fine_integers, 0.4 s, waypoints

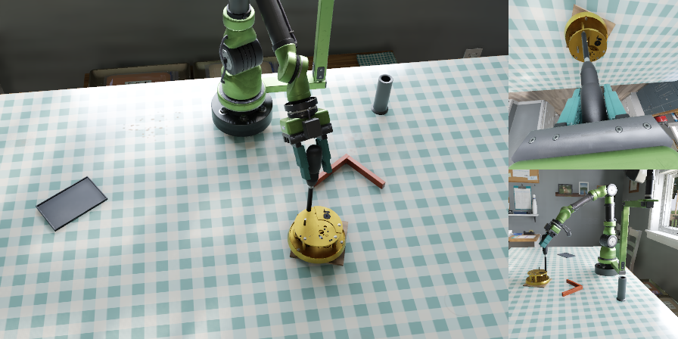R 406 121 980, 59 17 -79, -26 97 2, 39. Camera 1229 -98 1974, -64 7 -76, 11 99 0
40566,12109,98035,-3134,24692,1363,3900

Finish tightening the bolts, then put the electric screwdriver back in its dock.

40491,12125,97505,-3130,24712,1358,2916
